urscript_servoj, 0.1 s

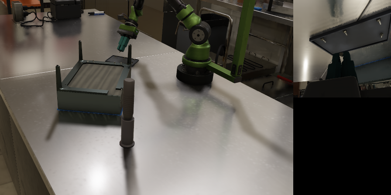R joints 50 44 -40 103 37 93 5, 198 -362 57, 56 28 -78, -44 90 0, 6. Camera 977 1098 604, -49 -75 -44, -85 52 5
servoj([0.8664, 0.7698, -0.6933, 1.7968, 0.6399, 1.6160, 0.0868])
rq_move(239)

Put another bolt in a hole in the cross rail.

servoj([0.7434, 0.6171, -0.7938, 1.8857, 0.5737, 1.5758, 0.2320])
rq_move(255)
